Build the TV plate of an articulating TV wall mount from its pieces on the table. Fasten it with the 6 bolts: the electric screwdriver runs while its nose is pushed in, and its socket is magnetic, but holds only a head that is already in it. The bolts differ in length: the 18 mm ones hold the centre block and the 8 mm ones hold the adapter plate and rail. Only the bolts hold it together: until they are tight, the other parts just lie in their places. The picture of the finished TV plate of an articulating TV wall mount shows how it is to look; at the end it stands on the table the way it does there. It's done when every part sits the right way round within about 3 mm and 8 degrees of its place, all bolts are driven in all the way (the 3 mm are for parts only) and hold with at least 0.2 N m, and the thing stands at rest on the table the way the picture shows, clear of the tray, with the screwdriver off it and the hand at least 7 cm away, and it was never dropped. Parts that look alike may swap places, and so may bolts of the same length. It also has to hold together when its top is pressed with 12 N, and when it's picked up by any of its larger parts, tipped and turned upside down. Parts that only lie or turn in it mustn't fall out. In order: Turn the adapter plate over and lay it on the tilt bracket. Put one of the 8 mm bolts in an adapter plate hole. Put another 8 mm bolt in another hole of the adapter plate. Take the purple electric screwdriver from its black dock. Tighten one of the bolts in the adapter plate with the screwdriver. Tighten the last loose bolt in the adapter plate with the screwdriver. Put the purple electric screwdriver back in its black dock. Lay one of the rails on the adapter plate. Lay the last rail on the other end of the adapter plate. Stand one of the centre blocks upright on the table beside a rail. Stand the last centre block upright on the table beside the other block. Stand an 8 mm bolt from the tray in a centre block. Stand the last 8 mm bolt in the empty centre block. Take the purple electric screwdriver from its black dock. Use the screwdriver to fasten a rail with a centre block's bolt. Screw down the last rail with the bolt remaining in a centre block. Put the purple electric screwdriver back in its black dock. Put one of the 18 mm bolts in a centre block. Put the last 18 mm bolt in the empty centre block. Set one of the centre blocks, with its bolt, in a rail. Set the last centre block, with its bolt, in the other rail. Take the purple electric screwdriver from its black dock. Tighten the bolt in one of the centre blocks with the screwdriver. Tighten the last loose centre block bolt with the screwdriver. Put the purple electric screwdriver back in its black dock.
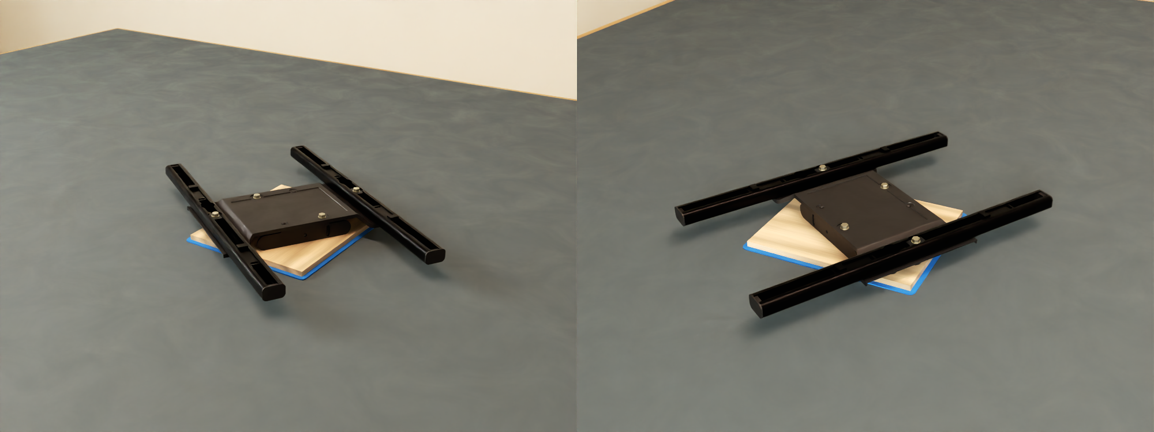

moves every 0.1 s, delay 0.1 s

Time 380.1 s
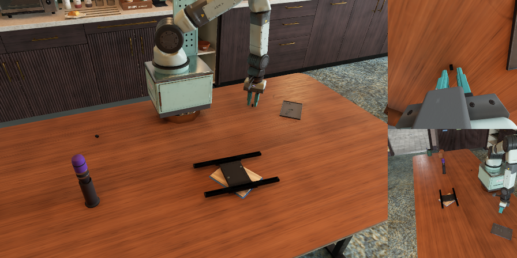C536 R572682543501600500592500460023e554543536

R500505500
R500505500
R500505500
hold
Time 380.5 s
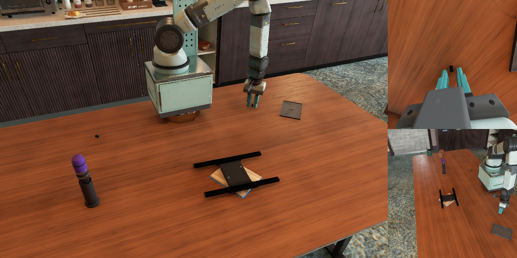C536 R572684543501600500592500460023e555545536

R500502500
R500502500
R500503500
hold
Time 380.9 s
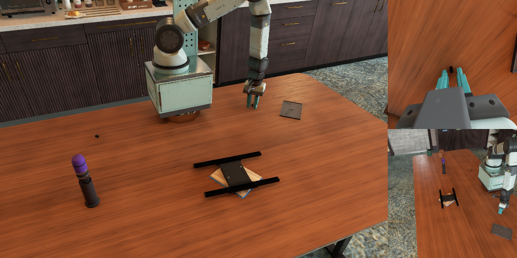C536 R572685543501600500592500460023e555546537

R500502500
hold
R500500500
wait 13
R500500500500500500477
hold
hold
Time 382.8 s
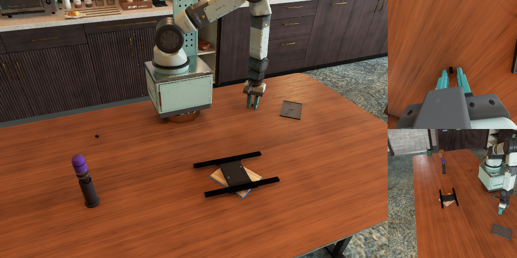C536 R572685543501600500592500460023e556547537

hold
hold
hold
hold
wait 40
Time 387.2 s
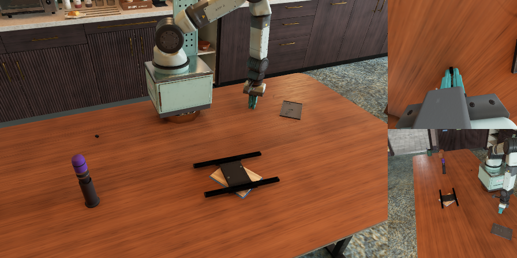C536 R572685543501600500592500460007e556547537

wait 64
R500498500
R500491499
R499485495498500501500
R498482484494502503500
R496481472489503506500
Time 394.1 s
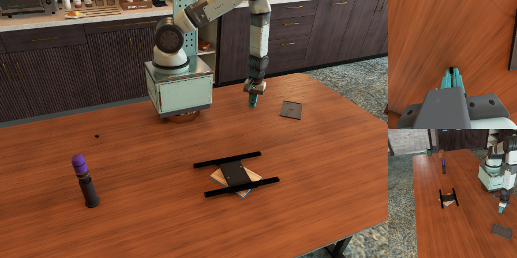C536 R571682542500600499592499460007e554544536

R495482463485504508500
R495483460483504509500
R494485458483505509500
R492486457482505509500
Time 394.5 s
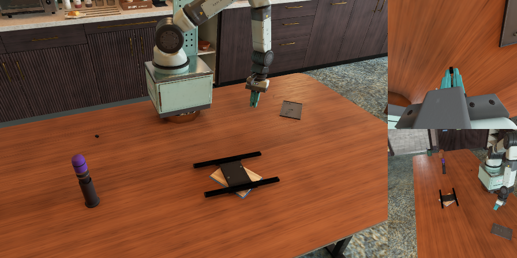C536 R570675529490598481589500455007e551540537

R490489457482504509500
R488491456483504510500
R487494458483505510500
R486497460483505511500
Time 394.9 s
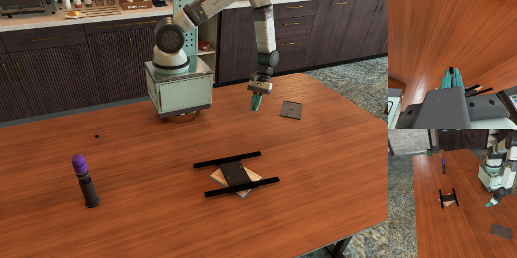C536 R566670511476588459586500449007e552541539

R485500462483504511500
R484502463484504511500
R482505464484504511500
R481506466484504511500
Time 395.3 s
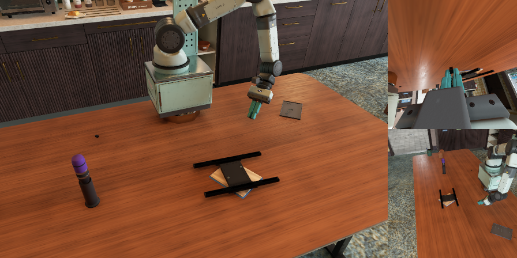C536 R560670495460571443582501443007e558551541

R480508466484504511500
R479509466484504511500
R481512471487504510500
R483514476489503509500
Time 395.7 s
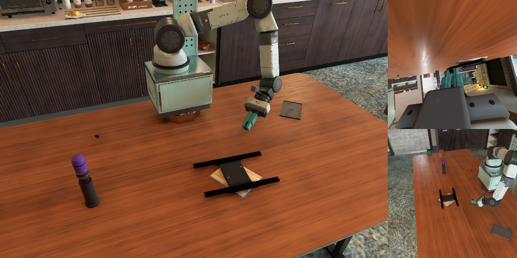C536 R552673480446550432579500438007e563567541

R491515487494502505500
R496514494
R500509499
hold
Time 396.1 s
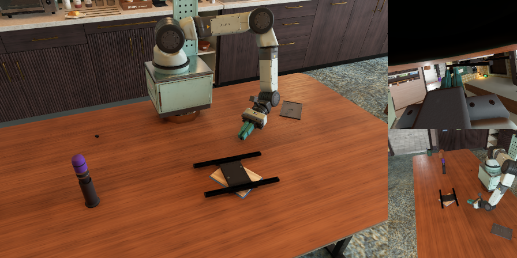C536 R547679474440538429576500436007e566580540

hold
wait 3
R500501500
R500502500
R500504500
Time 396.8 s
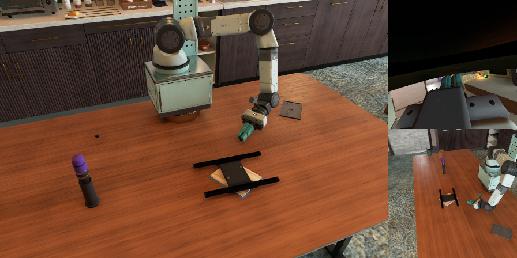C536 R547679474441538429577500436007e566581539

R500504500
R500504500
R500503500
R500504500
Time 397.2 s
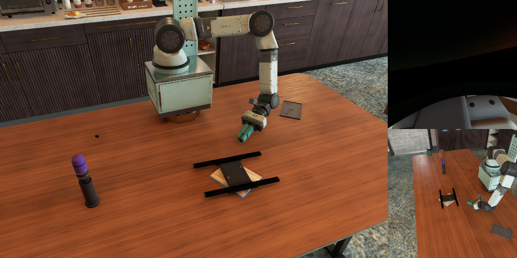C536 R547681474441538429577500436007e566582539

R500500500
hold
hold
hold
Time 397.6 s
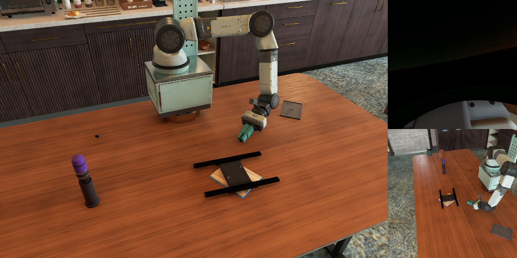C536 R547681474441538429577500436007e566582539

hold
hold
R500500500500500500516
hold
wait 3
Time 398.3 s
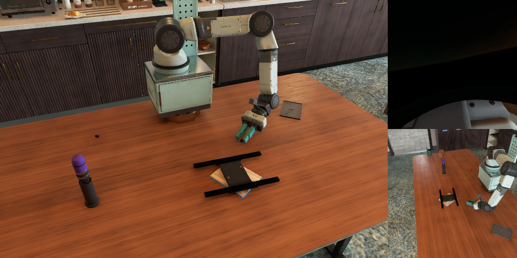C536 R547681474441538429577500436023e566582539

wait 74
R500495500
R499488499
R494484495501504499500
R485485489502509497500
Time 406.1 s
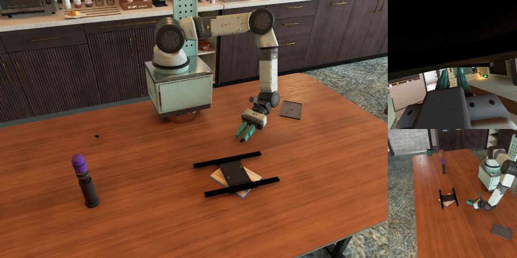C536 R547678473440538429576500436023e566580539

R477487482503514496500
R473491479503516495504
R471494477504517494500
R470495477504518494500
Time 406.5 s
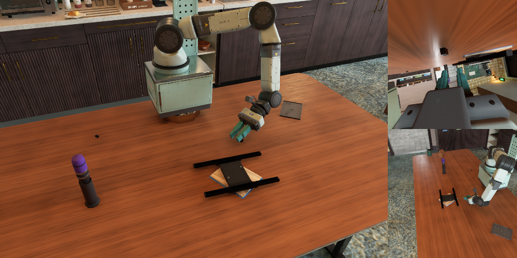C536 R538673466431545444562498422023e565572528

R470495478504518494500
R470495479503518494505
R470495481503518494505
R468496481503518494505
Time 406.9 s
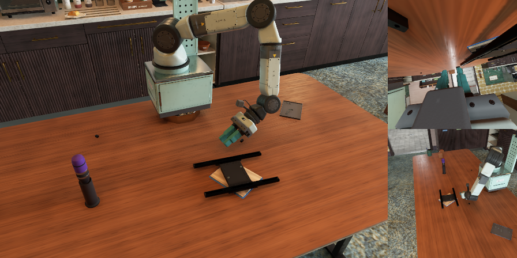C536 R525671457423554466540498408025e561565510

R468497483502517493500
R467497484501518493500
R467497486501518493500
R466497489501517493500
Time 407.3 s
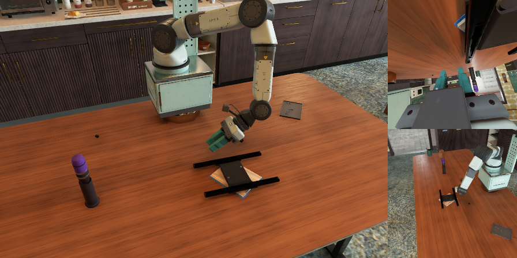C536 R512670450423562487515498401028e552560493

R464497490500518493503
R464498491500518493500
R465499492500518493496
R465500494499518493500e470492473
